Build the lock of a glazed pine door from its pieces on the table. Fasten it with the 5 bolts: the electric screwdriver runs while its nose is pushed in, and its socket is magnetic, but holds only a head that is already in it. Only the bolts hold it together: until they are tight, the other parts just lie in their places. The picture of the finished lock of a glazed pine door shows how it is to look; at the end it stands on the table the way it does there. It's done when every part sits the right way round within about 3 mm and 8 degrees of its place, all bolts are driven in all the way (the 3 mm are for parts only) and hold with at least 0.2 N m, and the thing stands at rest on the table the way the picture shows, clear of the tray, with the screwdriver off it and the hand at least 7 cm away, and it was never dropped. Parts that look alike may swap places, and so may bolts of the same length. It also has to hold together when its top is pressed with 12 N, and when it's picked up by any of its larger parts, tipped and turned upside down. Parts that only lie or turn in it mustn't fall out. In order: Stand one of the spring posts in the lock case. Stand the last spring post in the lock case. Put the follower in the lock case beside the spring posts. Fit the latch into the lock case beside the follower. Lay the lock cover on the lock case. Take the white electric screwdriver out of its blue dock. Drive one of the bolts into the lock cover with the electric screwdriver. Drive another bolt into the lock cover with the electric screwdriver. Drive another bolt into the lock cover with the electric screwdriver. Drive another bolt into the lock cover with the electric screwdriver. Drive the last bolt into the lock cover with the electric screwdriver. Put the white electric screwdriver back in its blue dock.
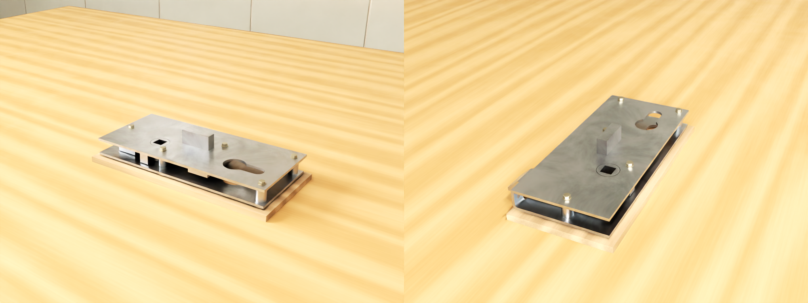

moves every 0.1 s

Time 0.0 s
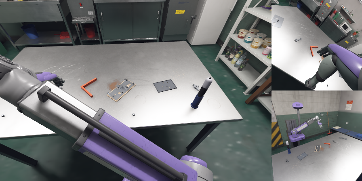C548 R415599331500600498491502600093t515490622i521603619m504605623r487605619l472601598e442561296 E495548

R501499500
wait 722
R501498500
R501494500
R501488500
R501482500
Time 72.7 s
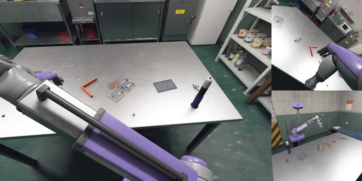C548 R415597331500600498491502600093t515490622i521603619m504605623r487605619l472601598e442559296 E495548

R501477500e500477500
R501473500e500472500
R501469500e501467500
R501466500e501465500
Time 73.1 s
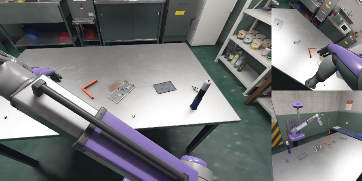C548 R415592335500600498492502600093t515490622i521603619m504605623r487605619l472601598e441555300 E495548

R501462500e501461499
R501460500e501458499
R501458500e501456499
R501457501e501454499
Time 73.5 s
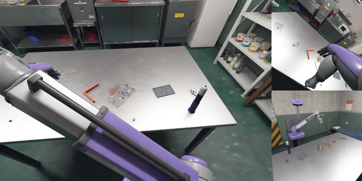C548 R415583335500600498491502600093t515490622i521603619m504605623r487605619l472601598e441546300 E495548

R501456501e502452499
R501457500e502452499
R501458500e503453498
R501460500e503454498
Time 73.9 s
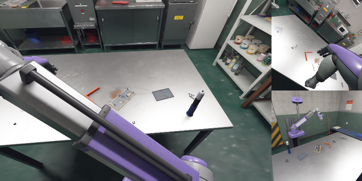C548 R410583330500600498491502600093t515490622i521603619m504605623r487605619l472601598e436547296 E495548

R501462500e503456498
R501466500e503459498
R501470500e503462498
R501475501e504467498
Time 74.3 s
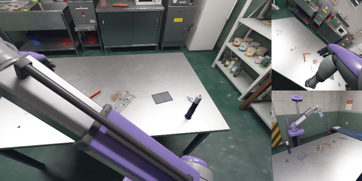C547 R415575337500600498493502600093t515490622i521603619m504605623r487605619l472601598e440539302 E495548

R501479501e504471498
R501484500e504476498
R501489500e503481498
Re503488498
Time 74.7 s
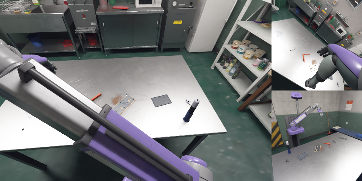C547 R410577333500600498491502600093t515490622i521603619m504605623r487605619l472601598e436541299 E495548

Re503492498
Re502494498
Re502495498
hold
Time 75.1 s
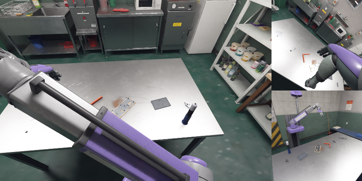C547 R414589331500600498490502600093t515490622i521603619m504605623r487605619l472601598e441551296 E495548

hold
hold
hold
hold
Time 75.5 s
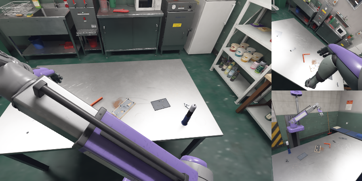C548 R417594337500600498491502600093t515490622i521603619m504605623r487605619l472601598e443557302 E495548

E507502
E529510
E558520
E580527
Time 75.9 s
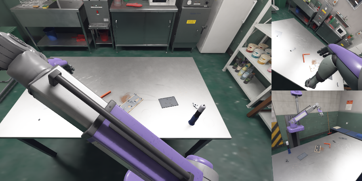C549 R426593344500600498500502600093t515490622i521603619m504605623r487605619l472601598e450556307 E503550

E581527
E559520
hold
hold
